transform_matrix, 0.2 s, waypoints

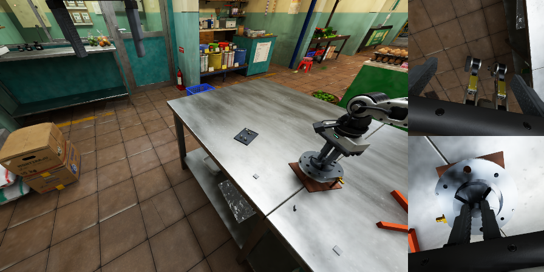R 467 -422 94, -1 0 -100, 99 14 -1, 16. L 459 188 429, 0 0 -100, -1 -100 0, 110. Base. Head 0 40. Camera 125 0 486, 77 0 -64, 0 -100 0
right matrix: -0.135 0.991 -0.008 0.467 0.991 0.135 0.000 -0.422 0.002 -0.007 -1.000 0.094; gripper: 0.016
left matrix: 1.000 -0.005 -0.003 0.459 -0.005 -1.000 -0.002 0.188 -0.003 0.002 -1.000 0.429; gripper: 0.110
base: 0.000 0.000 0.000
head: 0.002 0.699

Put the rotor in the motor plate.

right matrix: -0.133 0.991 -0.007 0.467 0.991 0.133 -0.001 -0.422 0.000 -0.007 -1.000 0.089; gripper: 0.000
left matrix: 1.000 -0.007 -0.003 0.459 -0.007 -1.000 -0.002 0.188 -0.003 0.002 -1.000 0.429
base: 0.000 0.000 0.001
